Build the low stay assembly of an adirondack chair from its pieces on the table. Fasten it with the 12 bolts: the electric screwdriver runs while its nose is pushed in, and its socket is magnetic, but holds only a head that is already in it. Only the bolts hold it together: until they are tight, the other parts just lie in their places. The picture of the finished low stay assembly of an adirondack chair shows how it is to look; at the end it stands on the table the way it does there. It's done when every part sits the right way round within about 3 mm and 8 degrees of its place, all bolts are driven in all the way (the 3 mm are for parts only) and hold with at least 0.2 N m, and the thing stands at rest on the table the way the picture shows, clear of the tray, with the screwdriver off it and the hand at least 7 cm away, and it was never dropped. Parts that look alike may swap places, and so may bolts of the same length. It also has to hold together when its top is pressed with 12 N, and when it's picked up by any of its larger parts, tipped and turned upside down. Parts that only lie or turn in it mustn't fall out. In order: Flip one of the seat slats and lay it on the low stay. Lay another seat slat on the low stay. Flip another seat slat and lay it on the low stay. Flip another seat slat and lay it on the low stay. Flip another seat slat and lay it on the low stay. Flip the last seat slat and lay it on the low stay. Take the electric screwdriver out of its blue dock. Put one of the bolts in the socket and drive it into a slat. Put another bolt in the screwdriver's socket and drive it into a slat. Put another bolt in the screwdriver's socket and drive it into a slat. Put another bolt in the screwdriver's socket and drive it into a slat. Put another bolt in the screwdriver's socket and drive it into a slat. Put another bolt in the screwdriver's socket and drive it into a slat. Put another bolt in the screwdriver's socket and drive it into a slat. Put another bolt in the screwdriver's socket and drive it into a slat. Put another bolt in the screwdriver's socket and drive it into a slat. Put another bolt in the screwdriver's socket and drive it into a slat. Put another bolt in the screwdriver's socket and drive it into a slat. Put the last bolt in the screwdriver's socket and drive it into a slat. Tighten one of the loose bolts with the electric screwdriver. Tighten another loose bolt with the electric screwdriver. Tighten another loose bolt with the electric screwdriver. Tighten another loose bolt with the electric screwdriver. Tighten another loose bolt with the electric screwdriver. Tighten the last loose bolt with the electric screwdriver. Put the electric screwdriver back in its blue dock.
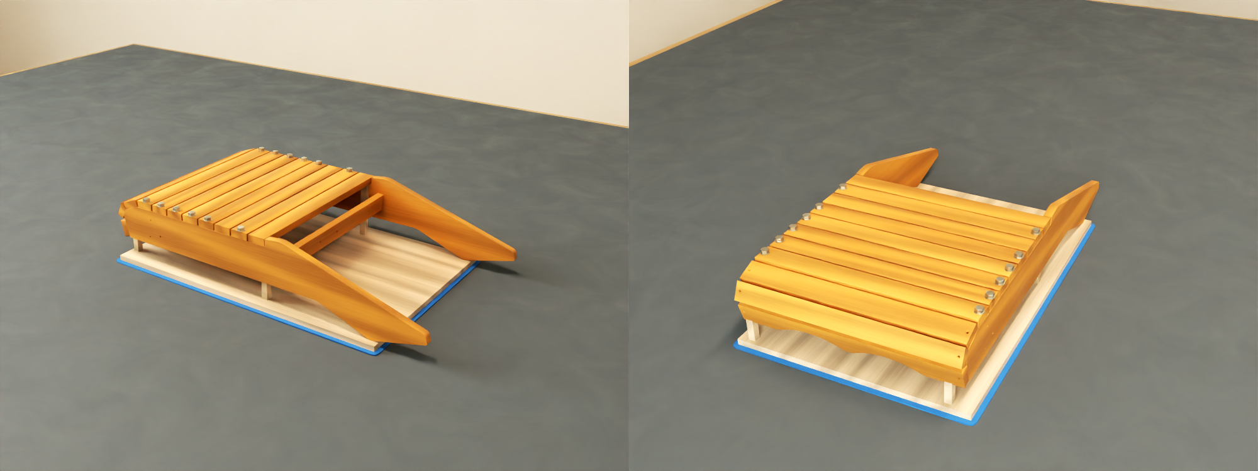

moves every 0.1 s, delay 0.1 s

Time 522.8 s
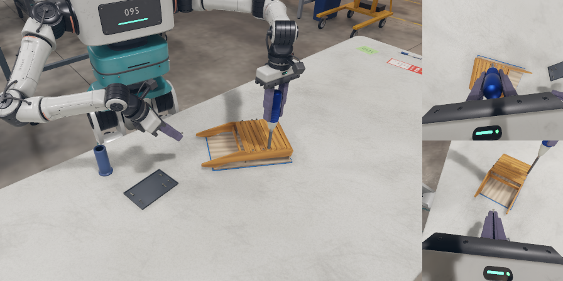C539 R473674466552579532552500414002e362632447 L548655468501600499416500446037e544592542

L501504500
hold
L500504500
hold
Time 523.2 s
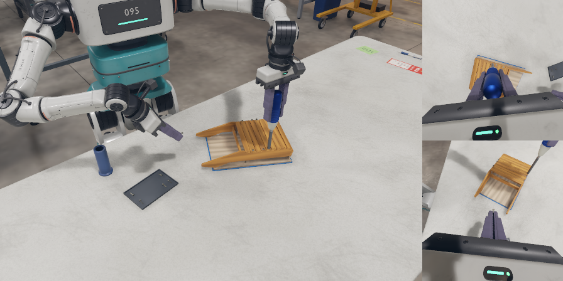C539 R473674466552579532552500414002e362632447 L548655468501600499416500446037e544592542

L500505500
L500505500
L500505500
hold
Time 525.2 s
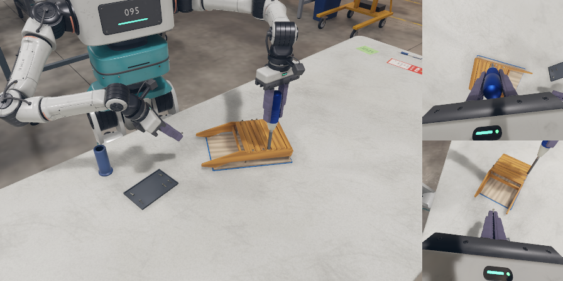C539 R473674466552579532552500414002e362632447 L548655468501600498416500446037e544592543

L500499500500498500500
L500498500500496500500
L500498500500496500500
L500497500500497500500
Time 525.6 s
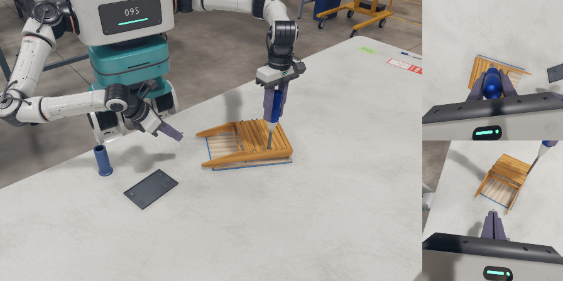C539 R473674466552579532552500414002e362632447 L548655468501600499418500443037e544592543

L501496500
L500493500
L500491501
L499493500
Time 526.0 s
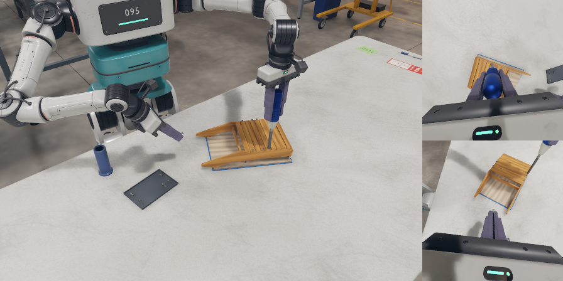C539 R473674466552579532552500414002e362632447 L548653468501600499419500441037e544591543

hold
L500499500
hold
hold
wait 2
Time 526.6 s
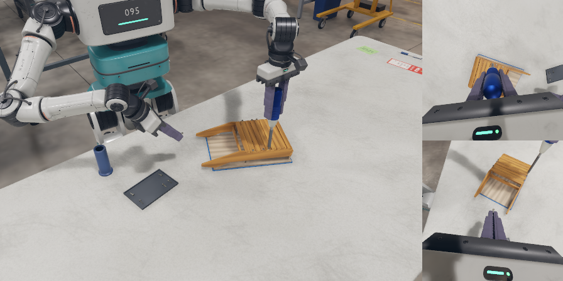C539 R473674466552579532552500414002e362632447 L548653468501600499419500441037e544591543

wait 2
R500500500 L499496500
L495488500499502501500
L486484502497504504500
L471489507494507509500
L458495511491510514500
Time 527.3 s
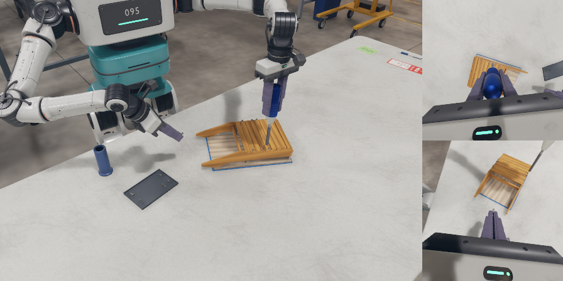C539 R473674466552579532552500414002e362632447 L545649468498600496417497444037e544590544

L453497512490511515500e511509530
L452495511489512515500
L451494510488512515500
L452493510487511515500
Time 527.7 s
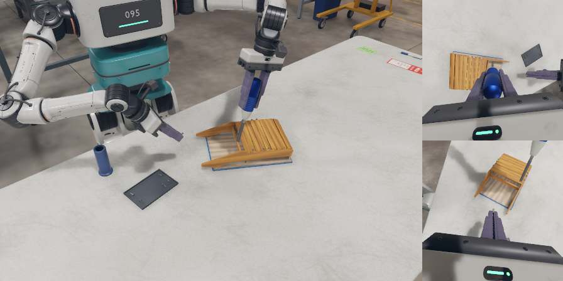C539 R473674466552579532552500414002e362633447 L523647472474595481413468463037e550595559

L453494511487510514500
L456494510488509512500
L463495508490508510500
L472495505491506508500
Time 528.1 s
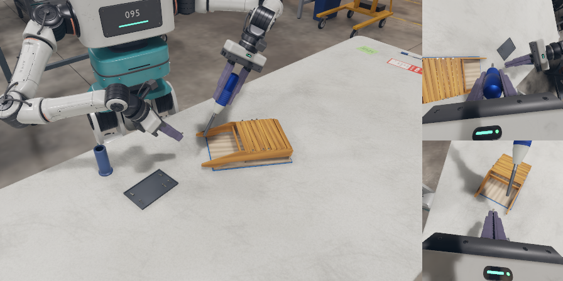C539 R473674466552579532552500414002e362633447 L503645476454583470417447483037e551601569

L481496504493504506500
L488497503496503504500
L495499501
hold
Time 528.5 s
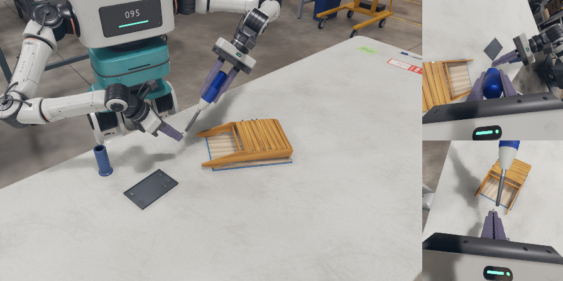C539 R473674466552579532552500414002e362633447 L495644477446577466420441493037e551603572

hold
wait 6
L499500501
L497502502
L496503503
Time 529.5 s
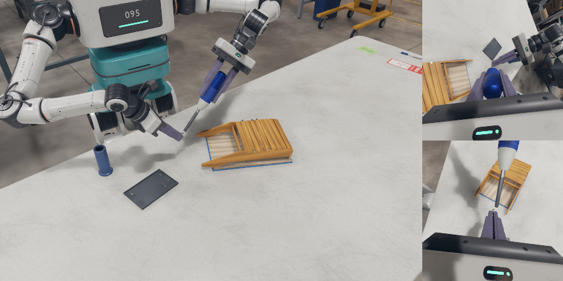C539 R473674466552579532552500414002e362633447 L495645477446577466420440493037e551603572

L496503503
R500499500 L497503502
L498503501
L498502500
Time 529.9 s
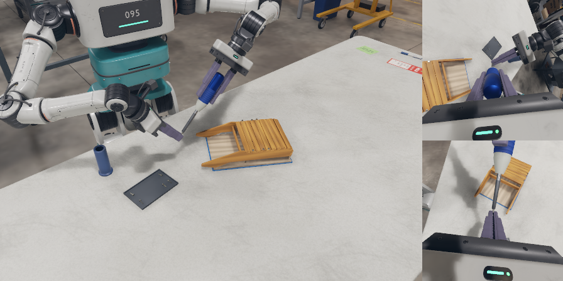C539 R473674466552579532552500414002e362633446 L493647478446577466420440493037e551604573

L498501501
L499501501
L500502501
L501501500
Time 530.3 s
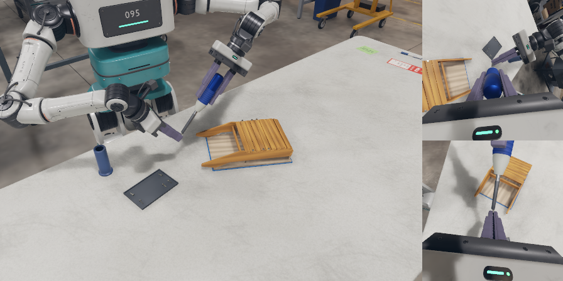C539 R473675466551580531552500414002e362633446 L493647479446577465420440493037e551604573

L500501498
L499500498
L498500498
L497500500
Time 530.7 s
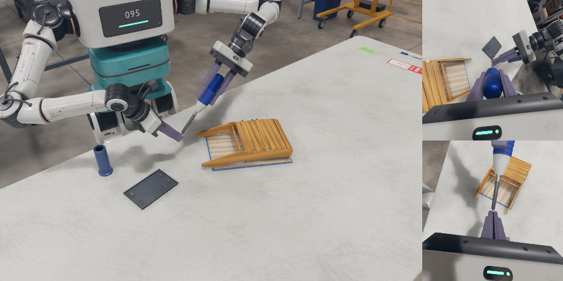C539 R473675465551580531552500414002e362633446 L493647478445577466420440493037e551604573

L497500501
L498500501501498501500
L499501500505493503500
L500501499511485507500
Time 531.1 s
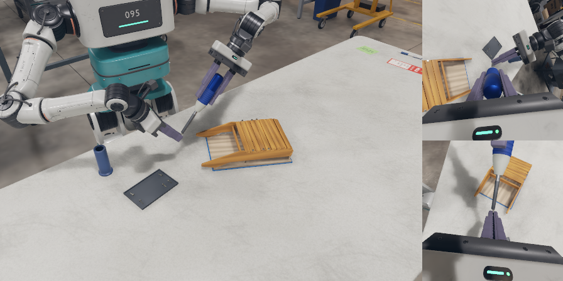C539 R473675466551580531552500414002e362633446 L493647478446577466421440490037e551604573

L499501499517476510500
L498501500521470512500
L498500500524467514500
L499500500526465515500e500493498
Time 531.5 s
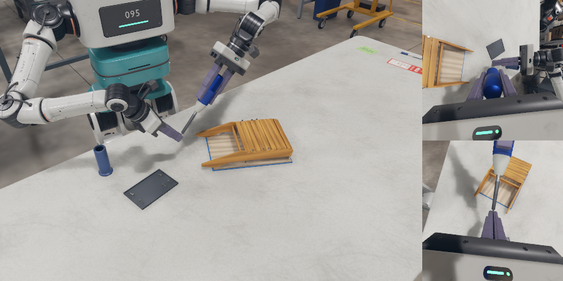C539 R473675466551580531552500414001e362633446 L492647479447577465438436454037e551603573

Re499501501 L499501500526465515500
L498501500524466514500e501494499
Re499502499 L498501501523469514500
L499499500517478510500
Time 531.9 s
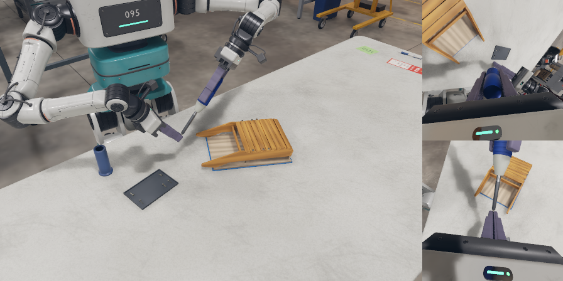C539 R473675466551580532552500415001e362634446 L491647480447578466495457410037e551599573

L499500500508490505500
hold
hold
hold
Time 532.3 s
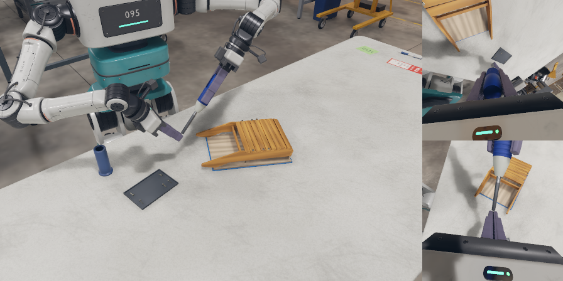C539 R473674466552580532552500415001e362633446 L491647480447578467511468406037e551599573

hold
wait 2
R500500500500500499521
hold
L500499500
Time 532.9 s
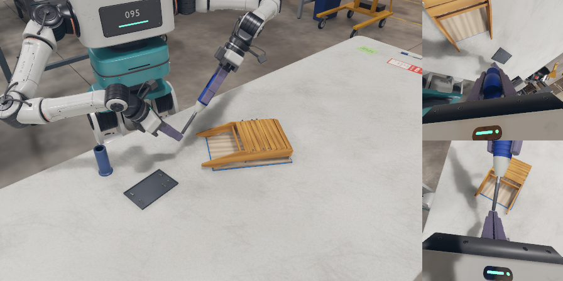C539 R473674466552579532552500415003e362633447 L491647480447578467511468406037e551599572

L500498500
hold
hold
hold
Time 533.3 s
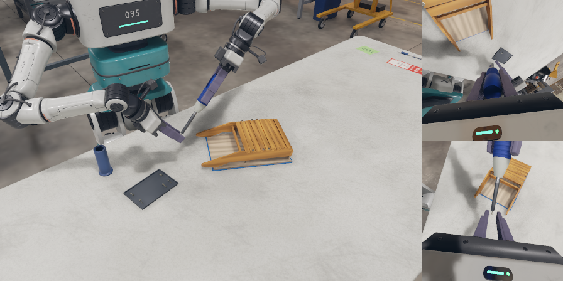C539 R473674466552579532552500415022e362633447 L491647480446578468510468406037e551599572

hold
hold
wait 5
R496499497499499500500 L503495502
R489496491497497500503 L508490505499500499500
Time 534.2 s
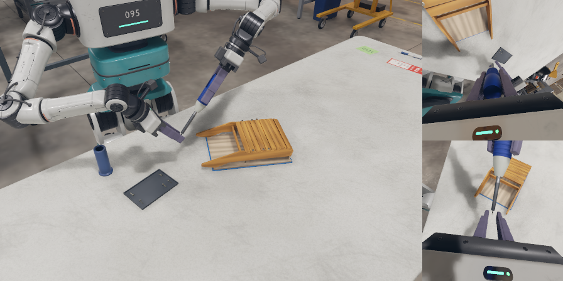C539 R473674465552579532552499415022e361633447 L492646480446578468510468406037e551598572

R487499487490491499500 L515489509499504496500
R492506486482483499496 L522492514498508491500
R496511485478478500500 L529496515498512487500
R497512485478476500492 L532499516498515485500
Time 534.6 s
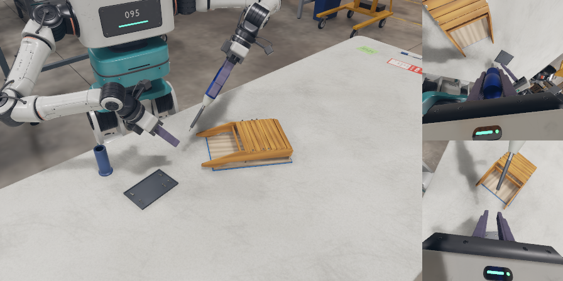C539 R469676459547585524570480431018e361630445 L501643485453584471496465406037e552596576

R497513484478475501500 L533500516498516484500
R496513484479474502500 L534501518498517484500
R496512485479473502500 L534501519500518484500
R496512485480473503496 L534501518501518484500
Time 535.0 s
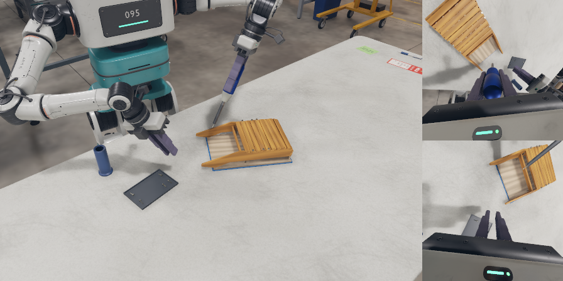C539 R468681453539591513588467467017e364627444 L515644492466592479468467411037e552595578

R496511484481473504500 L534500517501518485500
R496511484482472505500 L535499518502519486500
R496511485483472506500 L535499517503519486500
R496511484484472507497 L535499515504518487500
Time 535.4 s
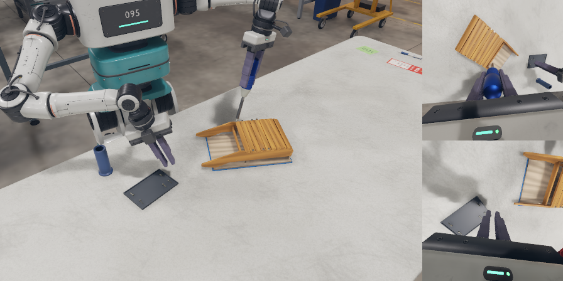C539 R467686447530595502594470516013e369624442 L530644500483598488438480424037e551594579

R496511484485472508500 L531499514504517488500
R495511484486472508500 L527499514504516490500
R496509486488475508500 L521501512504512492500
R497508489491480507500 L514504508503508494500e500497503
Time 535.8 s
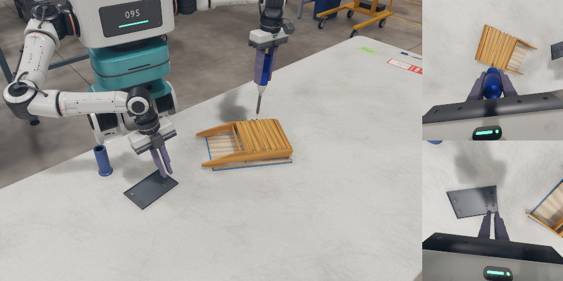C539 R465691439520598490578491562010e376620441 L545644507498600498418497443037e551593580

R498506491493485505500 L508506504501504497500
R498504495495489504500 L503507501500502499500
R499503497498494502500 L500505501
hold
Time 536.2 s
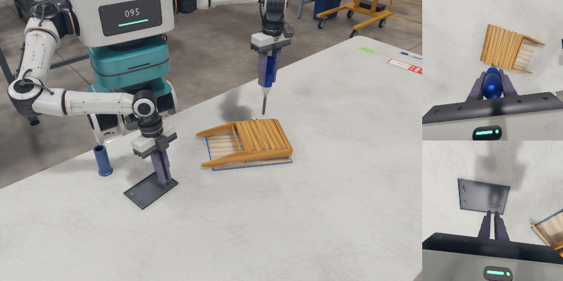C539 R464693437516598486566500575010e379618441 L547648508501600499415500447037e551593581

R499500500500500500500
hold
hold
hold
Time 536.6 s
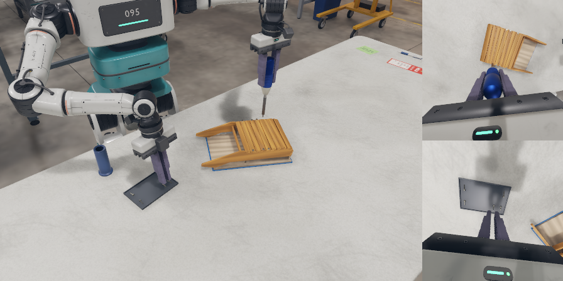C539 R464693437516598486566500575010e379619441 L547648508501600499415500447037e551593581

hold
hold
hold
hold
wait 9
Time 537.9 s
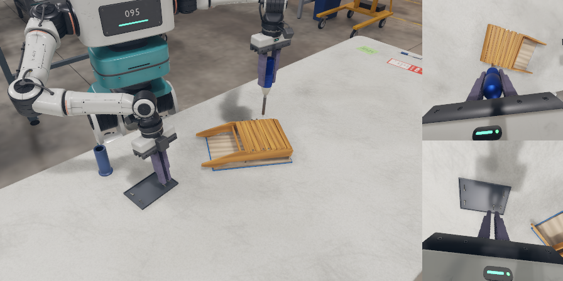C539 R464693437516598486566500575010e379618441 L547647508501600499415500447037e551593581

hold
hold
hold
hold
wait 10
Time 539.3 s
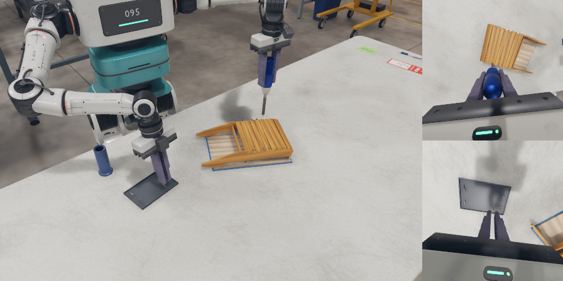C539 R464693437516598486566500575010e379618441 L547647508501600499415500447037e551593581

hold
hold
hold
hold
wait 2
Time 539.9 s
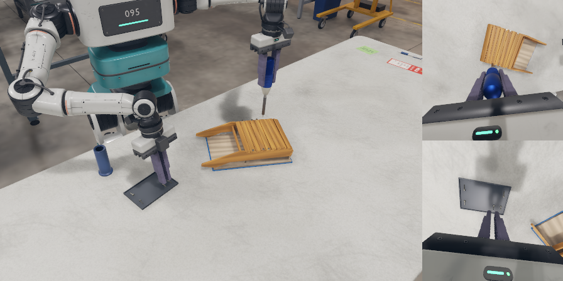C539 R464693437516598486566500575010e379618441 L547647508501600499415500447037e551593581

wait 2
R500505501499499500500 L499500501
R501514501499498500500 L498502503
R501516502500498499500 L498504505
R500512501500498499497 L499506505
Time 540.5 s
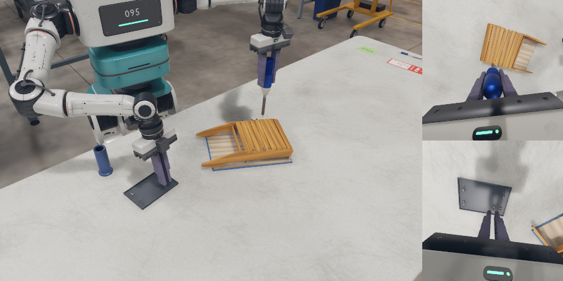C539 R464697437516598486564501577010e379621442 L546648509501600499415500447037e551593583

R500508500 L499505504
R500506500500500500504 L499502502
R500504500 L500501500
R500502500 L500502499
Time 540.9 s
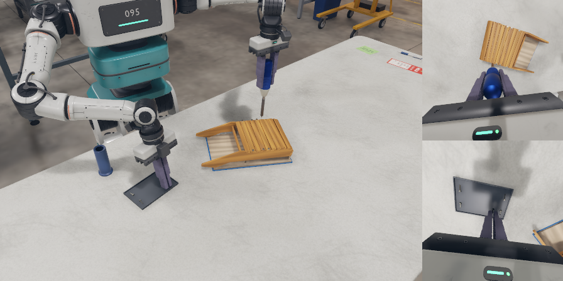C539 R464701437517598486563500577004e379622442 L546651510501600499415500447037e551594584

hold
hold
R500501500
hold
R499500501
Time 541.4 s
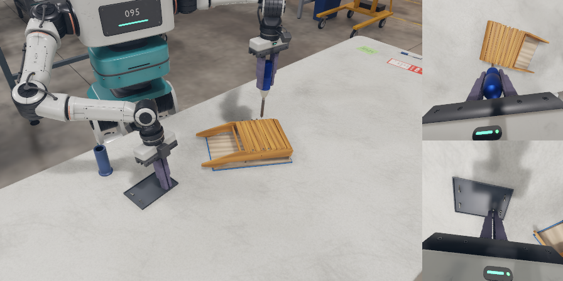C539 R464701437517598486564500577004e379622442 L546651510501600499415500447037e551594584

R498500501
R498501501500500501500
R498501501502500502500
R498502501504500504500
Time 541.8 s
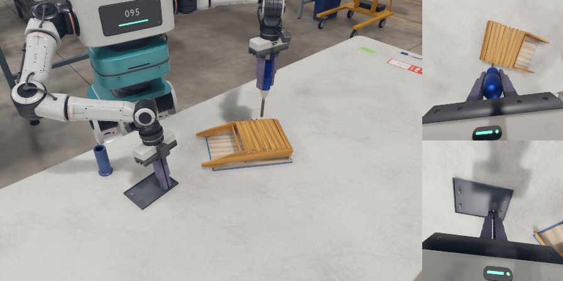C539 R464701437516598486564500577004e379622442 L546651510501600499415500447037e551594584

R499502501504500506500
R499503501505500507500
R499503501505500506500
R499502501504500504500
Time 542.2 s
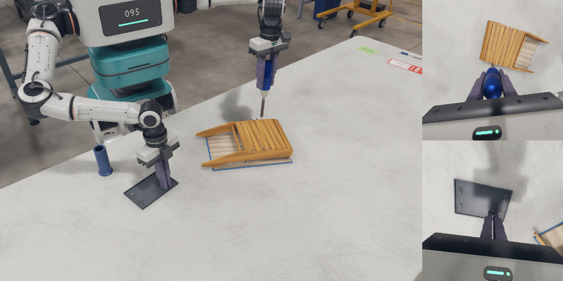C539 R463701438508599493563500577004e385621443 L546651510501600499415500447037e551594584

R499502500502500502500
hold
hold
hold
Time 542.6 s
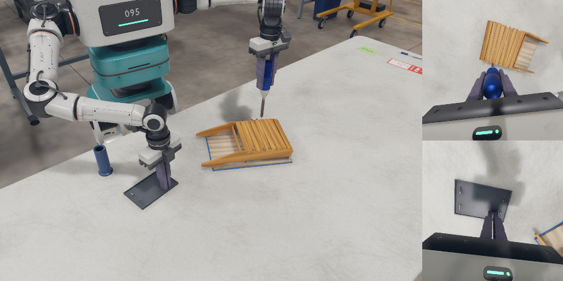C539 R463702438505600496563500577004e387621443 L546651510501600499415500447037e551594584

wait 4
R500502500500500500495
L499499499
L498499498
hold
L499498499
L500498499
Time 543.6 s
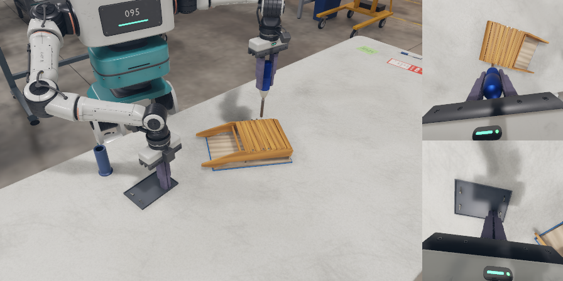C539 R463702438505600496563500577002e387621443 L546651509501600499415501447037e551594583

L501498500
L501499501
L501499502
hold
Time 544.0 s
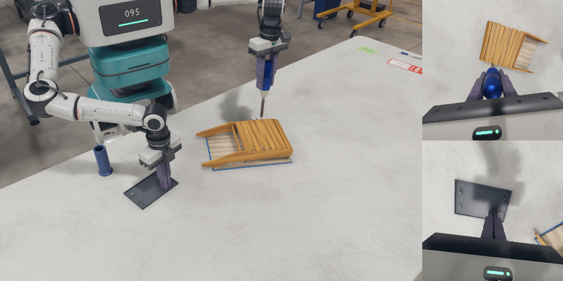C539 R463702438505600496563500577002e387621443 L546651510501600499415500447037e551594584

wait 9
L500499499
hold
L499499498
L499499498
